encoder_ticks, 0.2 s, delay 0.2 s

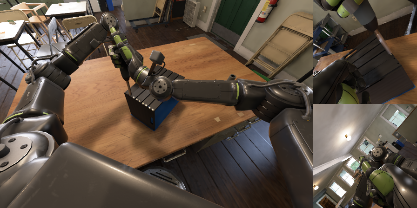R joints 86 -1 -96 100 143 33 25, 350 308 410, -35 93 12, 93 32 18, 0, tips 64 95 80, 22 34 63, 6 32 58, -12 29 54, -28 42 70. L joints 71 51 -55 76 110 -100 -76, 482 288 224, 0 1 -100, 24 97 1, 2, tips 17 -34 106, 18 -60 108, 6 -43 74, -10 -40 66, -22 -39 59. Torso joints 407. Base. Camera 92 29 607, 56 20 -81, 35 -94 0
3024,2042,959,3188,3675,2419,2338,0,64,95,80,22,34,63,6,32,58,-12,29,54,-28,42,70,2858,2629,1419,2913,3299,912,1180,2,17,-34,106,18,-60,108,6,-43,74,-10,-40,66,-22,-39,59,407,0,0,2048

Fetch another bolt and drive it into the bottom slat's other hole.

2996,2042,959,3183,3645,2417,2343,0,64,95,80,22,36,62,5,35,56,-12,32,50,-28,41,68,2933,2554,1416,2826,3233,970,1388,2,17,-34,106,18,-60,108,6,-43,74,-10,-40,66,-22,-39,59,407,0,0,2048
